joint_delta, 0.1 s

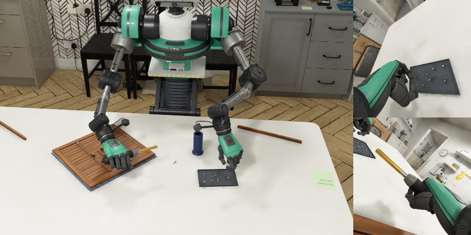R joints 51 15 -21 55 67 -43 -51, 721 -130 54, 34 24 -91, 68 60 42, 0, tips 36 65 102, 20 37 70, 5 35 70, -9 30 67, -21 28 66. L joints 60 32 -54 74 27 -82 65, 636 246 40, -11 -1 -99, -83 -55 10, 5, tips 18 -33 107, 18 -62 108, 6 -44 75, -10 -40 66, -21 -39 60. Torso joints 231. Base. Camera 1854 163 1027, -84 -8 -53, -9 100 0

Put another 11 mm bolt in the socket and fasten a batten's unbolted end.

R500501499502498498504500t498505498i500506486m499508486r499511484l498512480 L518492504471556514391500t500500500i500500500m500500500r500500500l500500500
